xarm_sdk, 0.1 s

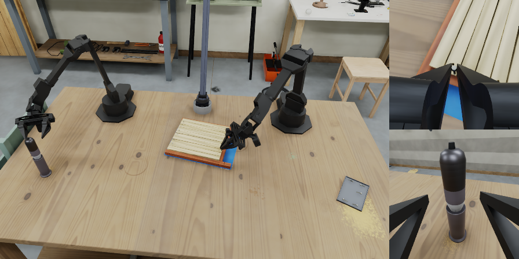R 473 -665 165, 91 33 -26, 34 -94 0, 60. L 356 118 66, 12 -61 -78, -99 -13 -5, 6. Camera 1300 84 1005, -74 -7 -66, -10 100 0
right.set_servo_cartesian([473.1, -665.0, 165.2, 180.0, -75.1, 20.0])
right.set_gripper_position(772)
left.set_servo_cartesian([356.0, 117.5, 66.0, -176.1, -38.5, -85.1])
left.set_gripper_position(77)

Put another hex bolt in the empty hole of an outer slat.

right.set_servo_cartesian([473.1, -665.0, 165.2, 180.1, -75.1, 19.9])
left.set_servo_cartesian([356.1, 116.4, 64.2, -176.1, -38.4, -85.0])
left.set_gripper_position(23)
